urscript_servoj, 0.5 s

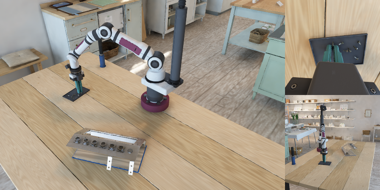R joints 60 56 78 -14 54 -164, 245 -425 18, 1 0 -100, 100 -1 1, 6. Camera 838 678 850, -59 -55 -59, -68 73 0
servoj([1.0494, 0.9766, 1.3578, -0.2512, 0.9389, -2.8598])
rq_move(235)

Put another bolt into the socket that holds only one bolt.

servoj([0.9036, 0.6909, 1.6918, -0.2670, 0.7506, -2.6288])
rq_move(237)
